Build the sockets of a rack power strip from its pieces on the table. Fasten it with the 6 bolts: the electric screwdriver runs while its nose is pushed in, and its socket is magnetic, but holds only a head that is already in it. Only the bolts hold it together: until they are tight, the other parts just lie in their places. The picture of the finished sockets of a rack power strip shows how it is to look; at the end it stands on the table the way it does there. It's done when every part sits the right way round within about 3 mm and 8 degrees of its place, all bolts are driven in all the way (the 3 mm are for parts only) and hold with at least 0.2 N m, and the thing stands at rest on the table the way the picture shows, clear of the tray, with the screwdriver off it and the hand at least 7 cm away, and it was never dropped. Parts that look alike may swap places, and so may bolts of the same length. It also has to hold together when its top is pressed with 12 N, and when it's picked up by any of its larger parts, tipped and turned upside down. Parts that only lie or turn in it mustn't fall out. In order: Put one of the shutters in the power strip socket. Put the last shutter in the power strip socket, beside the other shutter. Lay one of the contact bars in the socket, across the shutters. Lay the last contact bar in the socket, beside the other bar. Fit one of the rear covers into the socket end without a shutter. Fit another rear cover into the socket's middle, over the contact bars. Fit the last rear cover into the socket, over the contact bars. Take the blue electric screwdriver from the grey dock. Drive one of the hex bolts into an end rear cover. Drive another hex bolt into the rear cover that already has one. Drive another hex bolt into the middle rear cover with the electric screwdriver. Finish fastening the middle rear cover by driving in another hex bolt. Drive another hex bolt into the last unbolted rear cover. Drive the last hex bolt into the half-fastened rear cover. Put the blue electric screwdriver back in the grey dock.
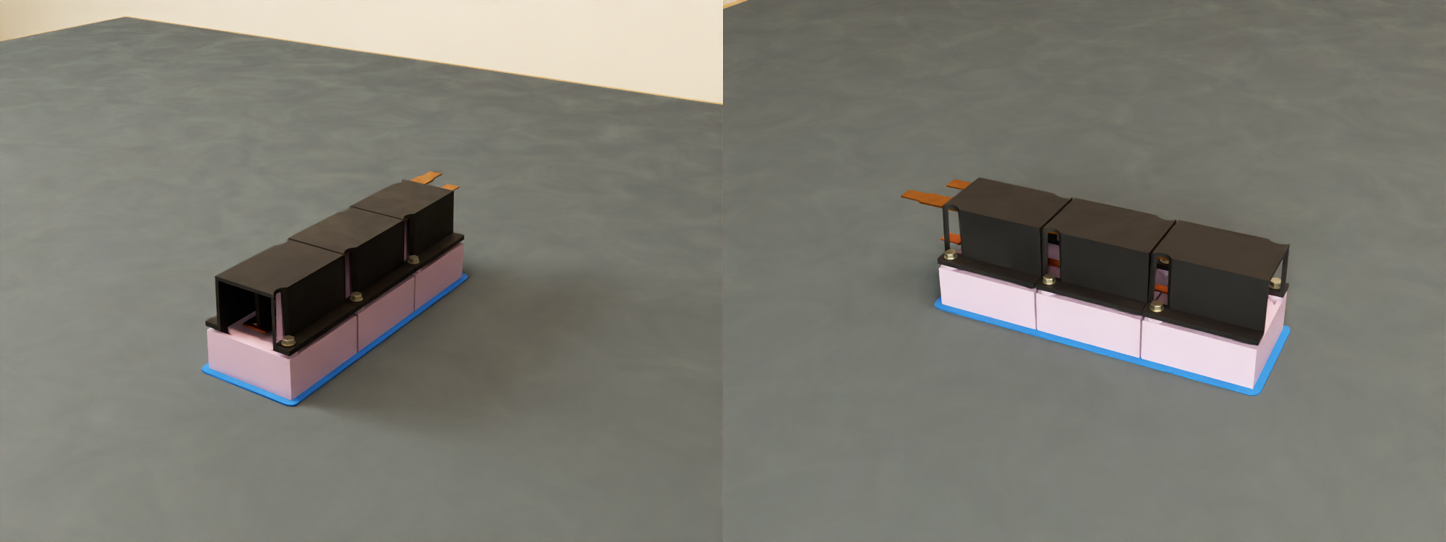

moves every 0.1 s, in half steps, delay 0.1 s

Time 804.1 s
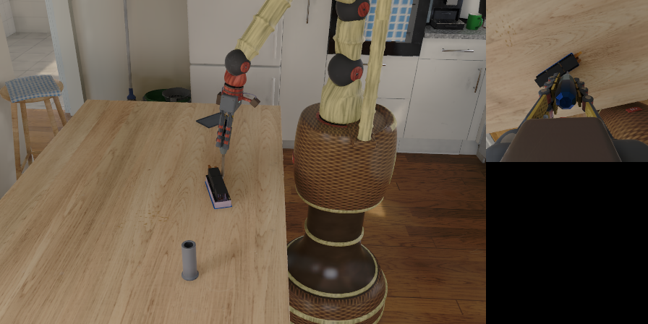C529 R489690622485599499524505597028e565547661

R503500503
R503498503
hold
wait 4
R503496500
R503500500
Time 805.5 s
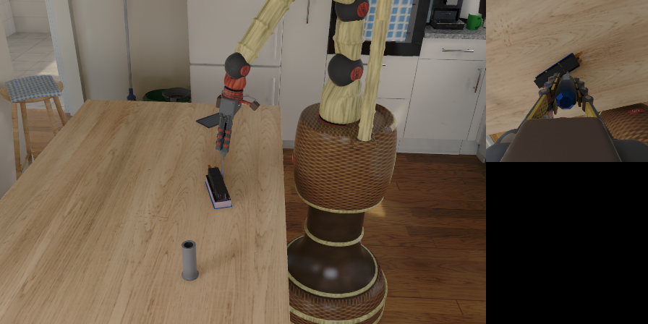C529 R489692622485599499524505597028e563548660

R503500503
R504500502
R503500500
R501494502
hold
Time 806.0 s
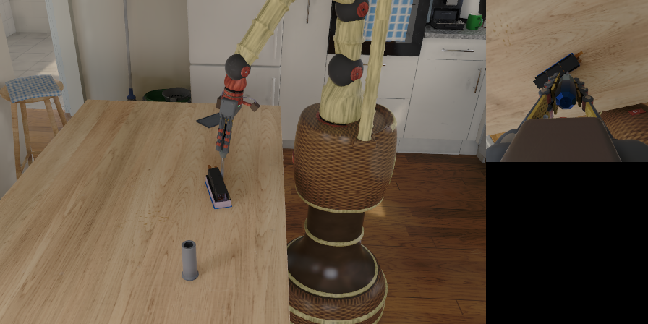C529 R489692622485599499524505597028e563548659

hold
hold
R504494502
hold
hold
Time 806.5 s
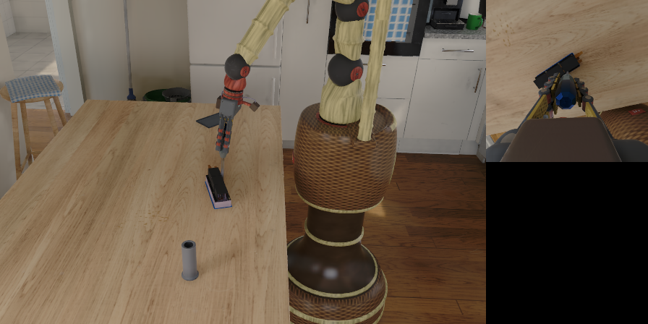C529 R489692622485599499524505597028e563548660

R501496502
hold
R501496502
R500496500
hold
R502496499
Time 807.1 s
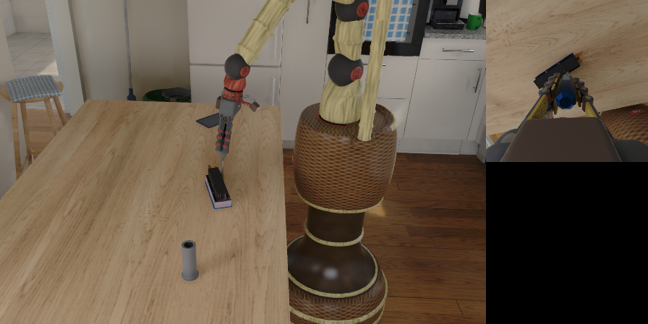C529 R489692621485599499524505597028e563548659

R504496499
R506496500
hold
R503496503
R500496506
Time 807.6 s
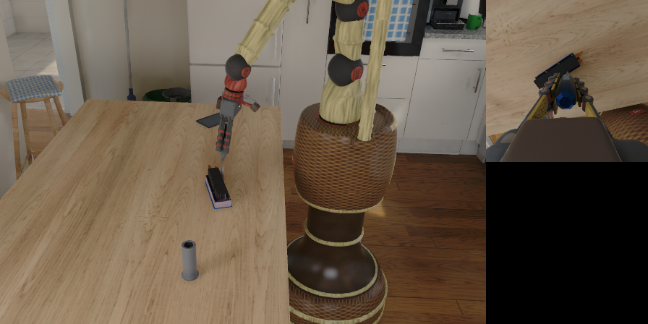C529 R489692621485599499524505597028e563548659

R498496504
R498496501
R502494496
R505494496
R507496499
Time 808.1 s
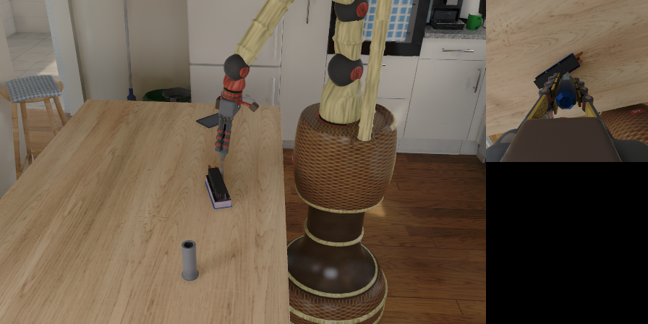C529 R489692621485599499524504597028e563549659

R508496504
R505496503
R501496504
R500496503
hold
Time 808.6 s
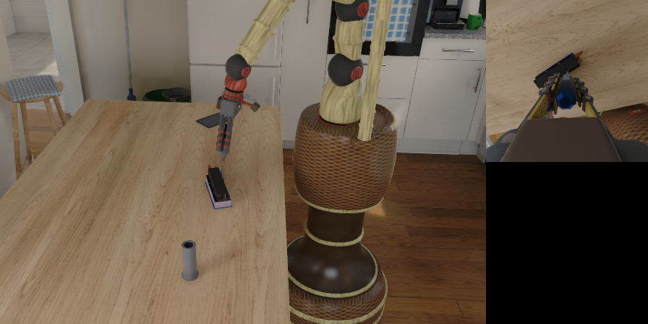C529 R490692621485599499524505597028e563548659

hold
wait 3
R501500502
R501502502
R501504502
R501504502
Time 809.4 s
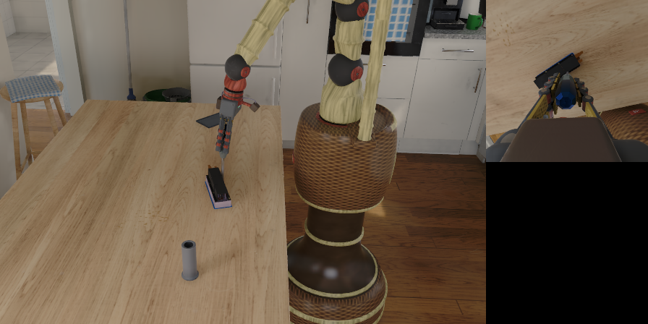C529 R489693621485599499524505597028e563549659

R503504503
hold
hold
R504504502
hold
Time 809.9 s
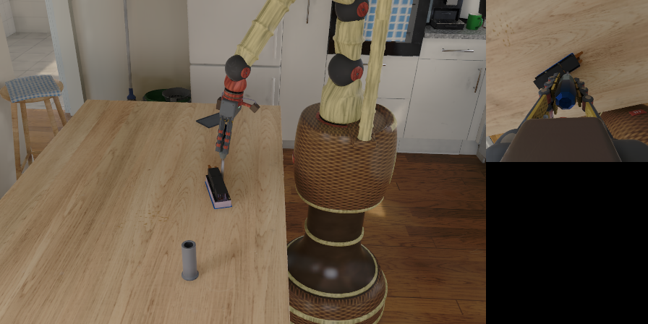C529 R489693621485599499524505597028e563549659

hold
R503504500
hold
hold
hold
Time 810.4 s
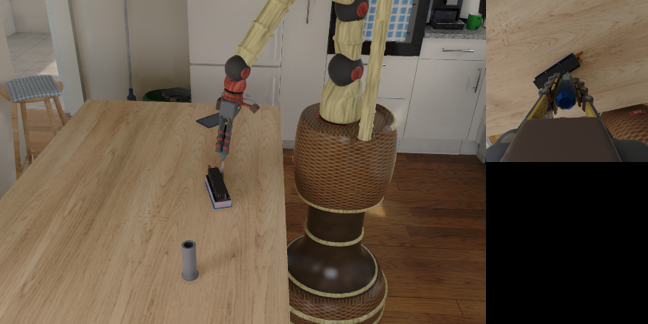C529 R489693621485599499524504597028e562549659

R504504502
hold
hold
hold
R504504502
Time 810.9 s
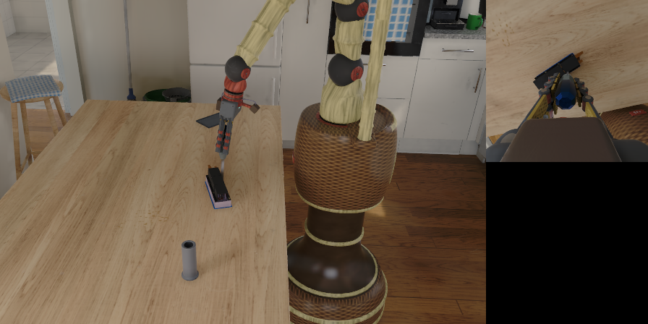C529 R489693621485599499524504597028e562549659

hold
hold
hold
hold
R503504503
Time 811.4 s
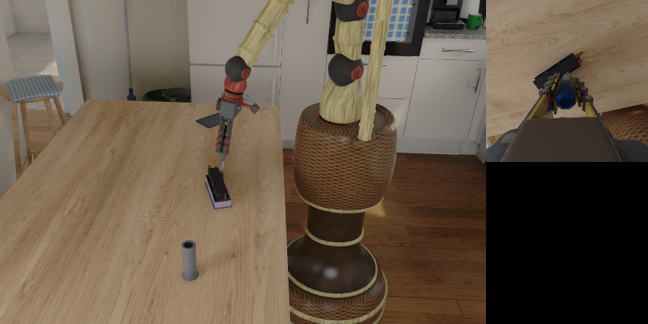C529 R489694621485599499524504597028e562549658

hold
R504504502
hold
hold
hold
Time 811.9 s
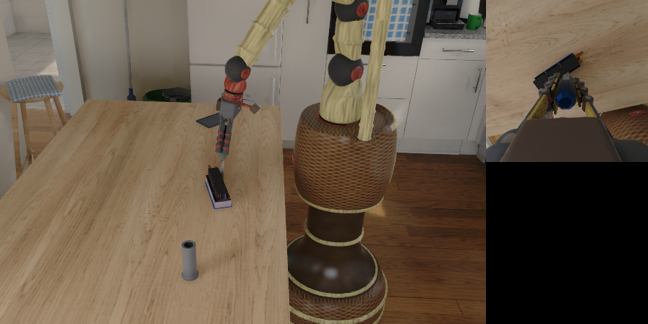C529 R489694621485599499524504597028e562549658

hold
hold
hold
R504504502
hold
